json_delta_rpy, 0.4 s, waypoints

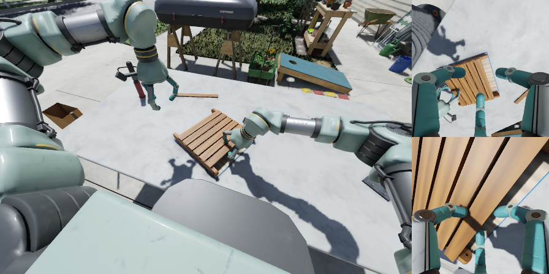R 491 45 806, 12 31 -94, -41 -85 -33, 52, tips 0 -34 135, 30 17 135, -30 17 135. L 441 331 1031, 0 0 -100, 26 97 0, 60, tips 0 38 139, 33 -19 140, -32 -19 139. Base. Head 20 50. Camera 98 28 1343, 59 22 -77, 34 -94 0

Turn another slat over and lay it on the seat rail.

{"right": {"position": {"x": 0.9, "y": 1.9, "z": 0.7}, "thumb": {"thumb_x": 0.0, "thumb_y": -0.3, "thumb_z": 0.1}, "index": {"index_x": 0.4, "index_y": 0.1, "index_z": 0.1}, "middle": {"middle_x": -0.4, "middle_y": 0.1, "middle_z": 0.1}}, "left": {"position": {"x": 0.0, "y": -0.3, "z": 0.1}, "thumb": {"thumb_x": 0.0, "thumb_y": -0.5, "thumb_z": 0.0}, "index": {"index_x": 0.0, "index_y": 0.1, "index_z": 0.1}, "middle": {"middle_x": -0.3, "middle_y": 0.0, "middle_z": 0.4}}}
